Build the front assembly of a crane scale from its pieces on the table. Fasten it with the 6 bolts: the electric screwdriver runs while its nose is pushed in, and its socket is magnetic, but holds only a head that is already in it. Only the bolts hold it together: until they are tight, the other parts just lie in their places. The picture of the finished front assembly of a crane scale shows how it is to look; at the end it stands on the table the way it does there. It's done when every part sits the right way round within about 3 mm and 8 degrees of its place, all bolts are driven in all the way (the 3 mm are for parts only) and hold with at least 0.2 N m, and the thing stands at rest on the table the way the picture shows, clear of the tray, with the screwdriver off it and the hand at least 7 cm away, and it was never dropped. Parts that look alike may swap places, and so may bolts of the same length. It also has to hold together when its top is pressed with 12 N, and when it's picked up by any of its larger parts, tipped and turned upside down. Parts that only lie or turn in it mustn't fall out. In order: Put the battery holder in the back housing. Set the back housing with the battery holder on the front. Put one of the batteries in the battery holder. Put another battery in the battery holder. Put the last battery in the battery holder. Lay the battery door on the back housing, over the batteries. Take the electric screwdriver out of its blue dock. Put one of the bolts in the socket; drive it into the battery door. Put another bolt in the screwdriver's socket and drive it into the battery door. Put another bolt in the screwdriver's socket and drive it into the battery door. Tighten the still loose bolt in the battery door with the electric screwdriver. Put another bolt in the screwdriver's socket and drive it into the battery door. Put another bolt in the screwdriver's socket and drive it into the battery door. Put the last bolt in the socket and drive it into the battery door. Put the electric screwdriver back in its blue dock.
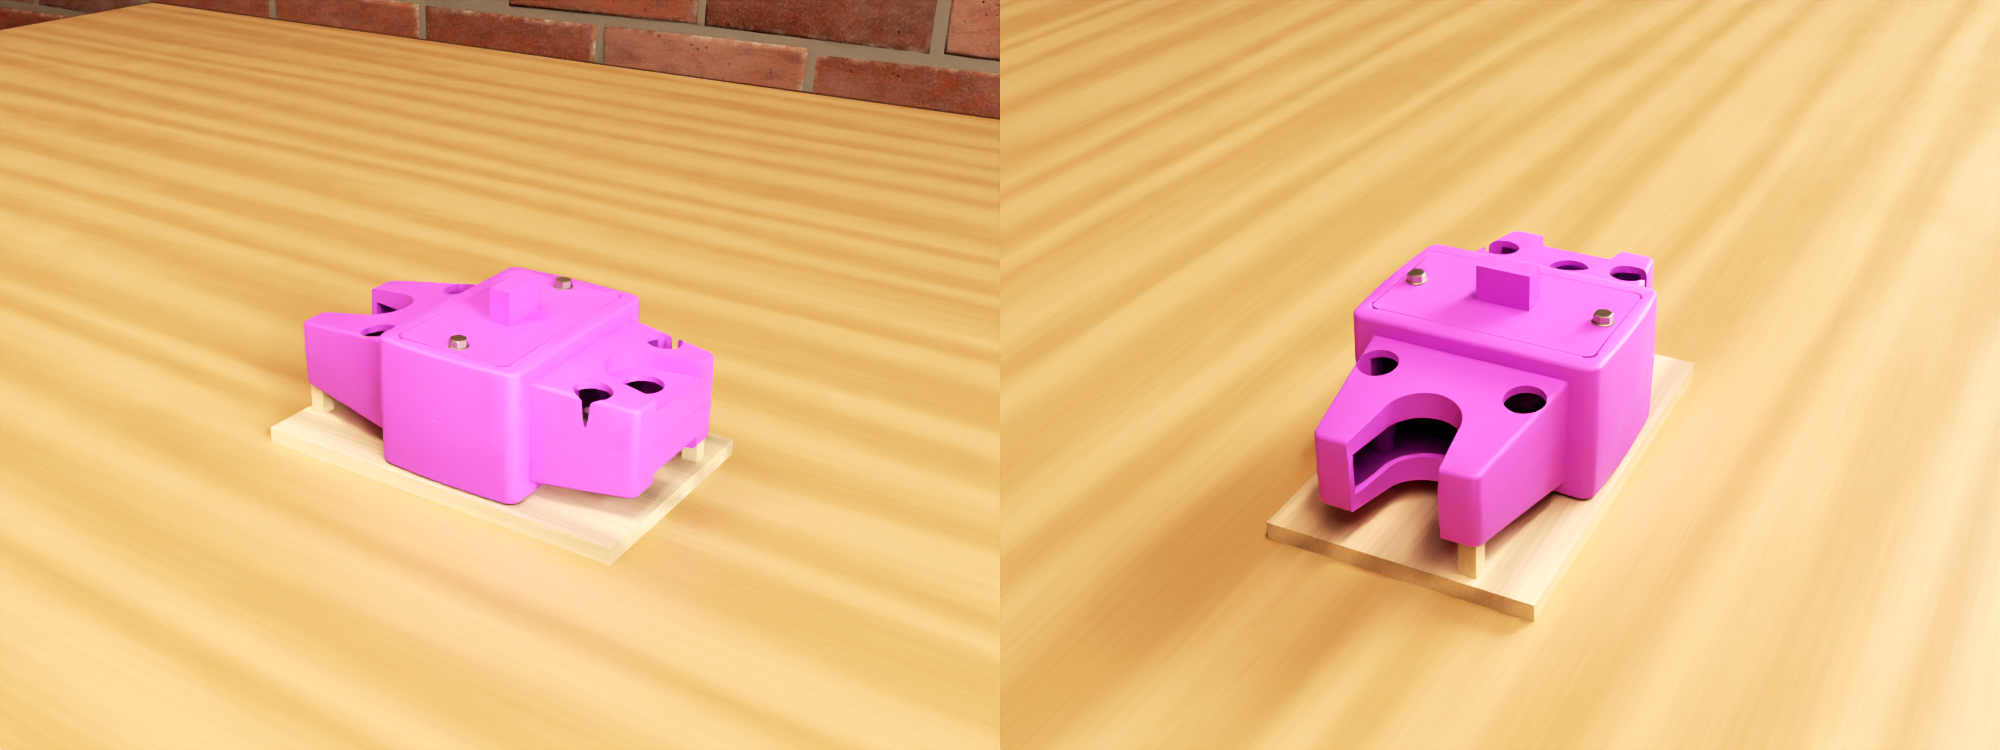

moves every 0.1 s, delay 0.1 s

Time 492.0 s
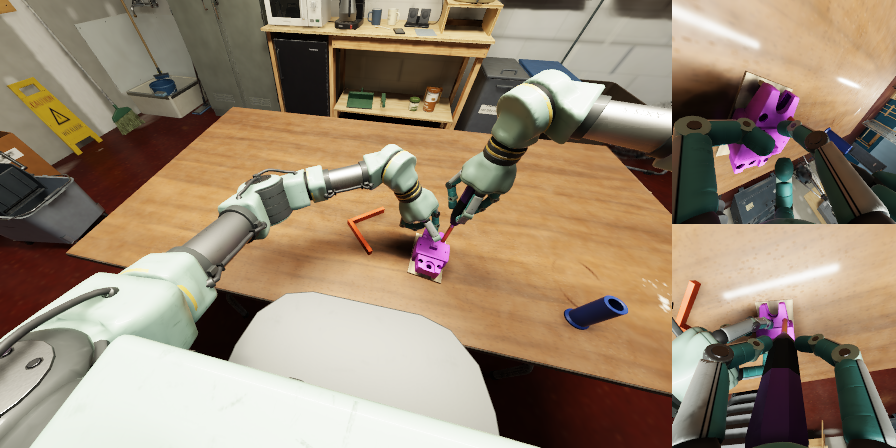C551 R571598339499600501556502417031t500476647i520511646m479512646e617534284 L563623342559579487566461564009t500499647i517491608m484491608e461582330

L498505498
L498504499
L499504499
L499503499
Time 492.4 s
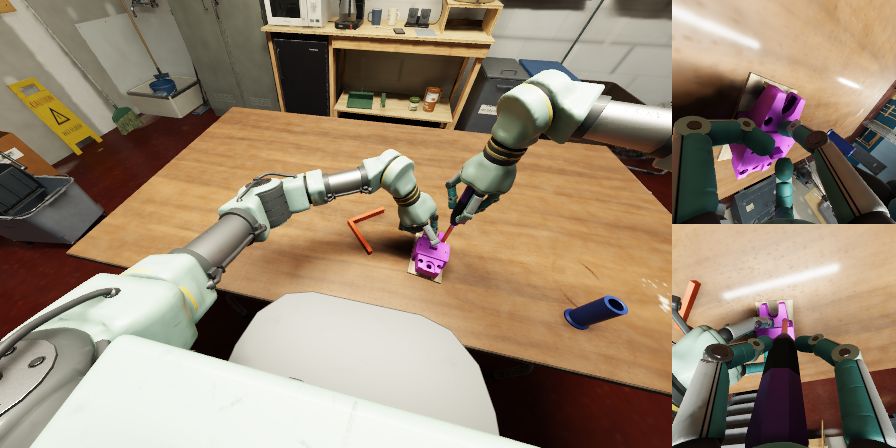C551 R571598339499600502556502417031t500476647i520511646m479512646e617534284 L563625341559579487566461564009t500499647i517491608m484491608e460584330

L499502499t500501500
hold
hold
hold
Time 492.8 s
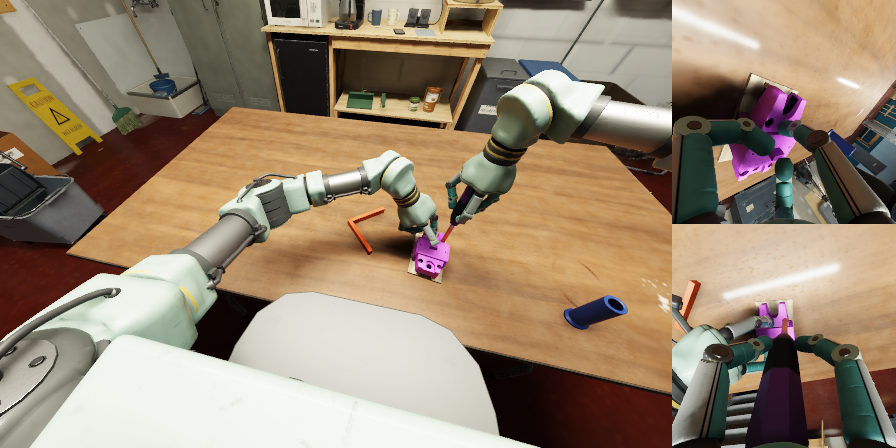C551 R572598339499600502556502417031t500476647i520511646m480512646e617534284 L563625341560579487566460564009t500500646i517491608m484491608e460584330

hold
hold
hold
hold
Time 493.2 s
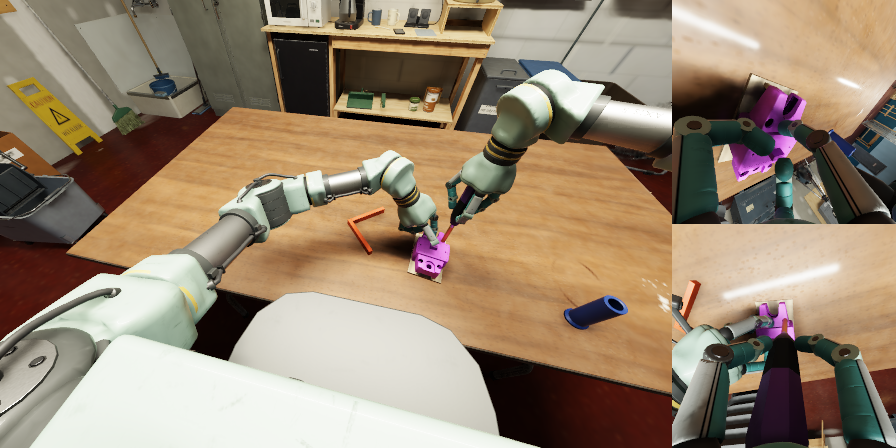C551 R572598339499600502556502417031t500476647i520511646m479512646e617534284 L563625341560579487566460564009t500500646i517491608m484491608e460584330

hold
hold
hold
Lt500499500
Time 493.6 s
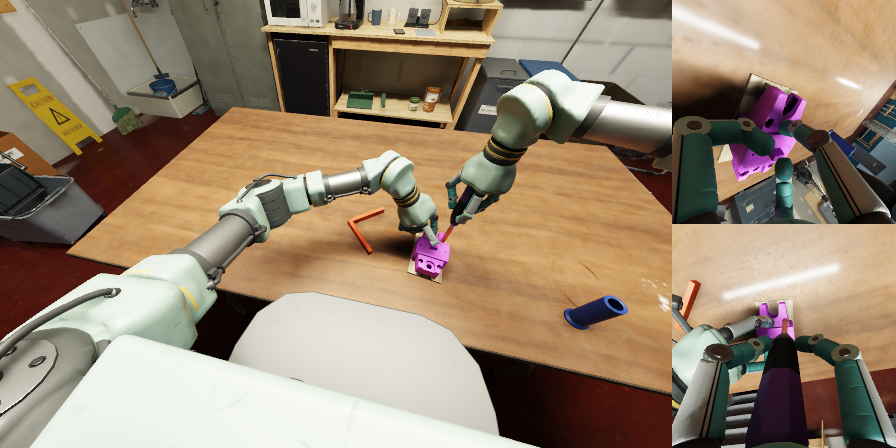C551 R572598339499600502556502417031t500476647i520511646m479512646e617534284 L563625341560579487566460564009t500501647i517491608m484491608e460584330

hold
hold
hold
hold
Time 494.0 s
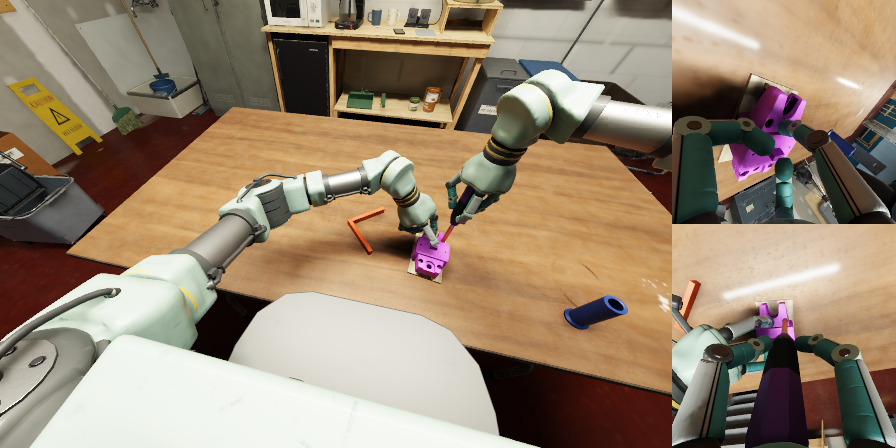C551 R572598339499600502556502417031t500476647i520511646m479512646e617534284 L563625341560579487566460564009t500500647i517491608m484491608e460584330

hold
hold
hold
hold
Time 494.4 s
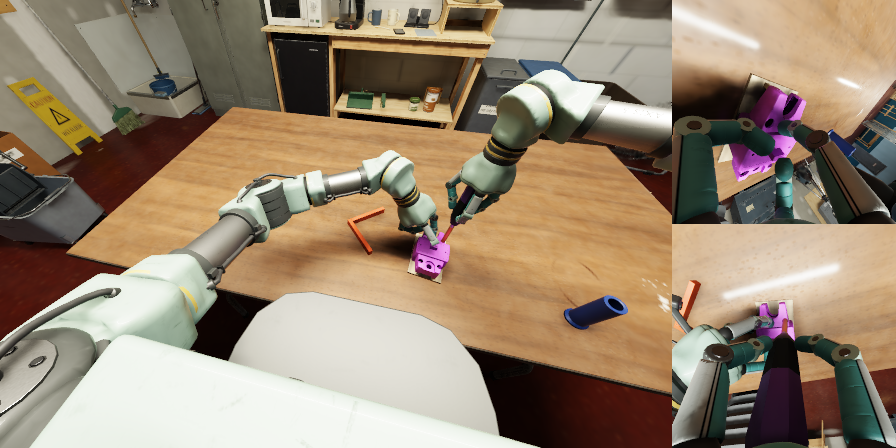C551 R572598339499600502556502417031t500476647i520511646m479512646e617534284 L563625341560579487566460564009t500500647i517491608m484491608e460584330

hold
L499501499
hold
hold
